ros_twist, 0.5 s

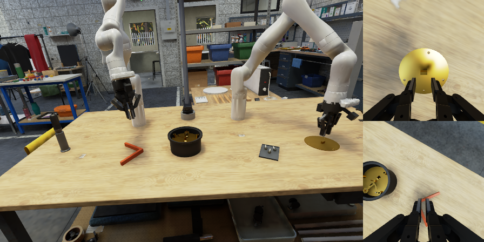R 463 -255 229, 28 18 -94, 52 -86 -1, 8. L 430 630 71, 0 0 -100, 39 -92 0, 32. Camera 1205 -26 501, -92 -2 -40, 1 100 -7

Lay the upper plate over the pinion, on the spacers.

right_twist: {linear: {x: 0.027, y: -0.103, z: 0.029}, angular: {x: -0.12, y: 0.30, z: -0.60}}
right_gripper: {position: 0.009}
left_twist: {linear: {x: 0.000, y: 0.000, z: 0.000}, angular: {x: 0.00, y: 0.00, z: 0.00}}
left_gripper: {position: 0.032}
